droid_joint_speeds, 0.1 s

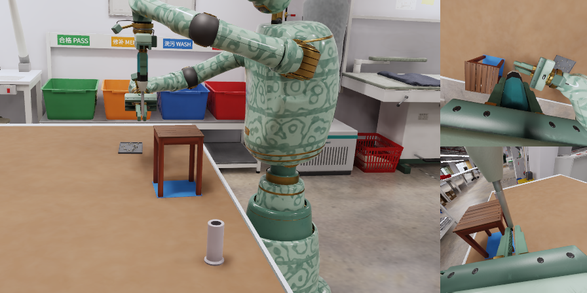R joints 64 29 -66 82 -73 55 -83, 533 20 212, 1 94 -34, 100 -1 0, 7. L joints 113 10 -87 69 -122 126 18, 531 31 371, -1 0 -100, 2 -100 0, 34. Torso joints 319. Base. Camera 620 1620 588, -21 -94 -28, -98 21 5

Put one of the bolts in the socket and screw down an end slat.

[0.03, 0.06, -0.02, 0.02, -0.01, 0.05, 0.03, 0.92, 0.03, 0.01, 0.00, 0.00, 0.01, 0.03, -0.02, 1.00, 0.000, 0.000, 0.000, 0.00]
